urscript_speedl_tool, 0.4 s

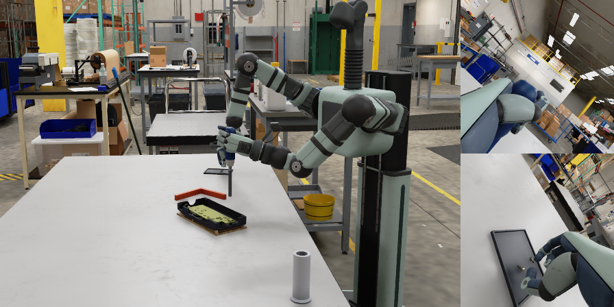R -39 560 2276, -2 100 9, -29 -9 95, 7, tips 14 24 90, 15 50 90, 6 37 57, -8 35 51. L -37 296 1629, -69 -21 69, 66 20 72, 0, tips 31 -54 86, 16 -29 65, 5 -27 63, -7 -23 59. Base. Camera 589, 0 22 98, 100 1 0

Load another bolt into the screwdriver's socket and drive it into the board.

speedl(in_tool([0.009, -0.008, 0.055, 0.02, 0.01, 0.05]), a=5) # right
rq_move(237) # right
set_thumb([0.000, 0.003, 0.003]) # right
set_index([-0.002, 0.007, 0.004]) # right
set_middle([-0.002, 0.000, 0.012]) # right
set_ring([0.000, -0.002, 0.012]) # right
speedl(in_tool([0.000, 0.000, 0.000, 0.00, 0.00, 0.00]), a=5) # left
rq_move(255) # left
set_thumb([0.000, 0.000, 0.000]) # left
set_index([0.000, 0.000, 0.000]) # left
set_middle([0.000, 0.000, 0.000]) # left
set_ring([0.000, 0.000, 0.000]) # left
set_base([0.000, 0.000, 0.000])
